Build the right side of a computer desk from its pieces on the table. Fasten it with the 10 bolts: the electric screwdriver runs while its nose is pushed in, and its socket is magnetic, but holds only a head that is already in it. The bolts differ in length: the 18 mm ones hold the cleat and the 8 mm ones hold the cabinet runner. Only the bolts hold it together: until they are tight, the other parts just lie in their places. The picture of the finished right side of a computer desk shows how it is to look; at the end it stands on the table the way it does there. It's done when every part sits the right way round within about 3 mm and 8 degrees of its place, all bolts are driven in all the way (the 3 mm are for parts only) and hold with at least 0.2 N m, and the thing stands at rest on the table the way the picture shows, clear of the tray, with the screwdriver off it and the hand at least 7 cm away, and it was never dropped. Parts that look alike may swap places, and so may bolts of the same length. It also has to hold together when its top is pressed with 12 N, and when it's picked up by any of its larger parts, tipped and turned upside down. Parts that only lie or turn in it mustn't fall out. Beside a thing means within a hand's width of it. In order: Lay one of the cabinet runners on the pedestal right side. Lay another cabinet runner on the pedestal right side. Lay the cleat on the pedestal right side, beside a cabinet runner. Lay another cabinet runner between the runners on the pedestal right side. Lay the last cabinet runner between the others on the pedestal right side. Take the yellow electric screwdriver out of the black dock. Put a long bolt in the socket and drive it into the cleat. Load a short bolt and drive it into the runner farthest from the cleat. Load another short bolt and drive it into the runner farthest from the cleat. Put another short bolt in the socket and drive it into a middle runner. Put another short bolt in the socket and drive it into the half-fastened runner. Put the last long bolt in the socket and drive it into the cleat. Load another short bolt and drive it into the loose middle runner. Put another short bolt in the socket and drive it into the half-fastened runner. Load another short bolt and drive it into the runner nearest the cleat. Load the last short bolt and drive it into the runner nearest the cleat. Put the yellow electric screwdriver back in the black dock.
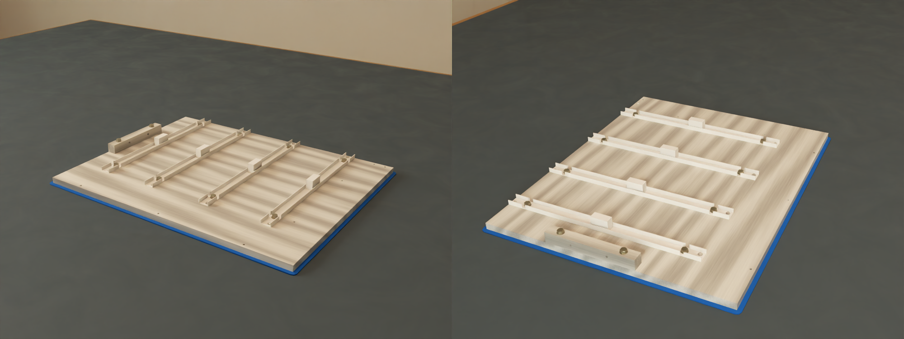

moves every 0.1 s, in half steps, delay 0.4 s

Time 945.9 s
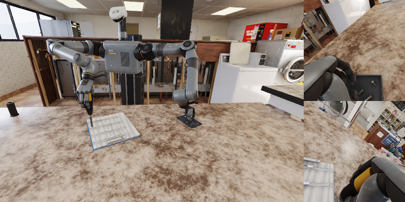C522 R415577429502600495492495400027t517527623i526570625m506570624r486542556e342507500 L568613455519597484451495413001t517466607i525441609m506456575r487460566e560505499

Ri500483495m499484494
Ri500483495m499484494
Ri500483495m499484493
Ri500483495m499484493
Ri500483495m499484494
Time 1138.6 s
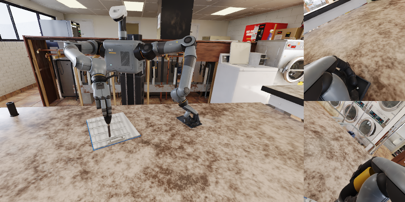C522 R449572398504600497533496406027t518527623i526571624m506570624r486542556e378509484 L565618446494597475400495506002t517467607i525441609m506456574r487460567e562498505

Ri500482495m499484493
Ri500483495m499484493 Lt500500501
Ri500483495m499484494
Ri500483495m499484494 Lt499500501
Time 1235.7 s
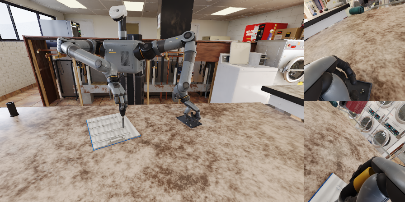C522 R459580433505600497551495414027t517527623i526570625m506569624r486542556e367505487 L566612447490596475406500534001t518466607i525441609m506456575r487460566e562491511

Ri500483495m499484494
Rt505533487i500483495m499484494
Ri500483495m499484494
Ri500483495m499484494
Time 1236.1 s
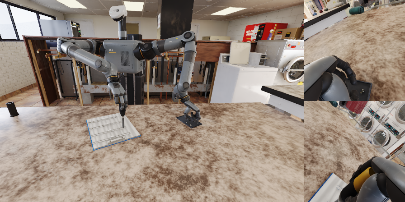C522 R459580433505600497551495414027t516527623i526570625m506570624r486542556e367505487 L566612447490596475406500534001t518466607i525441609m506456575r487460566e562491511

R498504499i500483495m499484494
R498508499i500483495m499484494
R500510500i500483495m499484494
Ri500483495m499484494
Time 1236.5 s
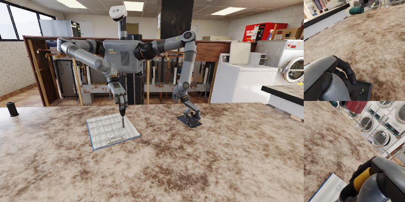C522 R459580433505600497551495414027t516527623i526570625m506570624r486542556e367505487 L566612447490596475406500534001t518466607i525441609m506456575r487460566e562491511

R499508502i500483495m499484494
Ri500483495m499484494
R498508499i500483495m499484494
Ri500483495m499484494
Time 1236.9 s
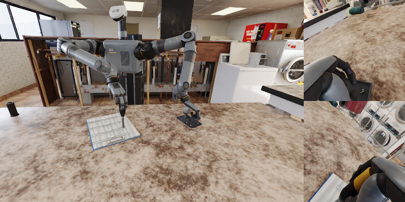C522 R459581433505600497551495414027t517527623i526570625m506570624r486542556e367505487 L566612447490596475406500534001t518466607i525441609m506456575r487460566e562491511

R498508499i500483495m499484494
R499508497i500483495m499484494
R498508495i500483495m499484494
Ri500483495m499484493
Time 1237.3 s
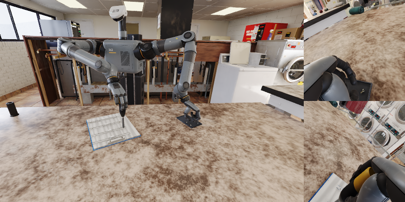C522 R459581433505600497551495414027t517527623i526570625m506570624r486542556e367505487 L566612447490596475406500534001t518466607i525441609m506456575r487460566e562491511

R499508497i500483495m499484493
Ri500483495m499484493
R498508499i500483495m499484494
Ri500483495m499484494
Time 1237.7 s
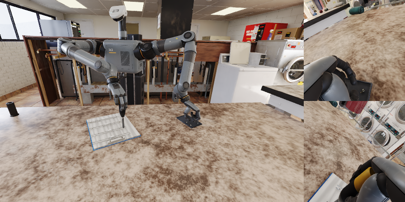C522 R459581432505600497551495414027t517527623i526570625m506570624r486542556e367506487 L566612447490596475406500534001t518466607i525441609m506456575r487460566e562491511

Ri500483495m499484494
R498508499i500483495m499484493
Ri500483495m499483493
Ri500483495m499483493
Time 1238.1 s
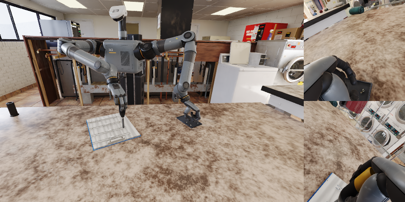C522 R459581432505600498551495414027t517527623i526570625m506570624r486542556e367506487 L566612447490596475406500534001t518466607i525441609m506456575r487460566e562491511

R500510500i500483495m499484494
Ri500483495m499484494
R498508499i500483495m499484493
Ri500483495m499483493
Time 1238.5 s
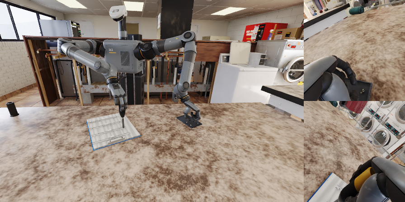C522 R459582432505600498551495414027t517527623i526570624m506570624r486542556e367506487 L566612447490596475406500534001t518466607i525441609m506456575r487460566e562491511

Ri500483495m499483493
Ri500483495m499484493
R500508500i500483495m499484493
Ri500483495m499484493
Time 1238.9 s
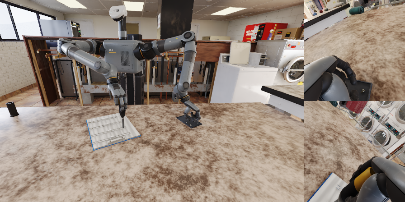C522 R459582432505600497551495414027t517527623i526570624m506570624r486542556e367506487 L566612447490596475406500534001t518466607i525441609m506456575r487460566e562491511

Rt505533487i500483495m499484494
R497510501t512532487i500484495m499481493
Rt515533488i500485496m499481493
R499508502t509533487i500483495m499482493
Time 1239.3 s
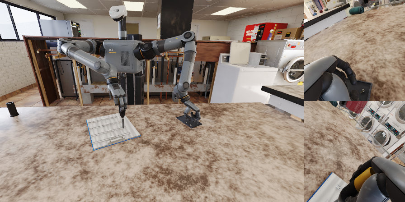C522 R459582432505600498551495414027t517527623i526570624m506570624r486542556e367506487 L566612447490596475406500534001t518466607i525441609m506456575r487460566e562491511

Rt505533487i500482495m499484494
Rt503533487i500482495m499485494
Ri500482495m499485494
Ri500482495m499485494
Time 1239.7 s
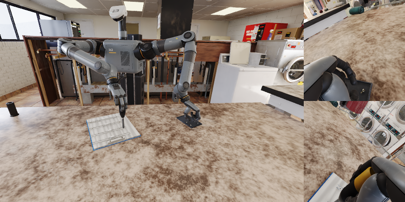C522 R459582432505600497552495414027t519527623i526571624m506569623r486542556e367506487 L566612447490596475406500534001t518466607i525441609m506456575r487460566e562491511

Rt502533487i500482495m499485494
Ri500482495m499485494
Ri500482495m499484494
Ri500482495m499484494
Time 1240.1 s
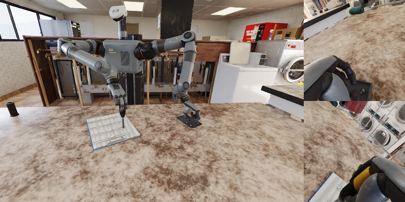C522 R459582432505600497551495414027t519527623i526571624m506569623r486542556e367506487 L566612447490596475406500534001t518466607i525441609m506456575r487460566e562491511

Ri500482495m499484494
Ri500482495m499484494
Ri500482495m499484494
Ri500482495m499484494
